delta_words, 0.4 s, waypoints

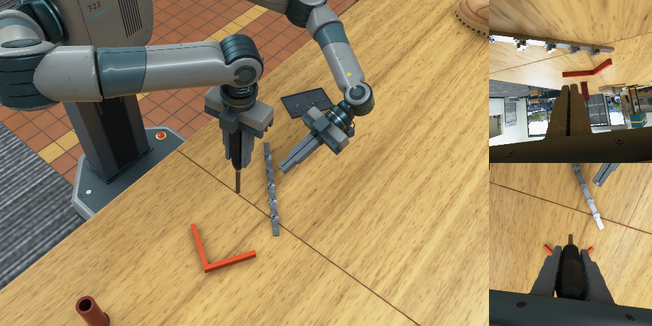R -10 750 596, -1 100 0, 85 1 -53, 29. L 108 916 694, -73 45 -51, 57 0 -82, 2. Base. Camera 1020, 0 79 61, 100 0 0

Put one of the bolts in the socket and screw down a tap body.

R right 96 down 7 away 82 ccw 6 close 10 L right 0 close 2 B500500500
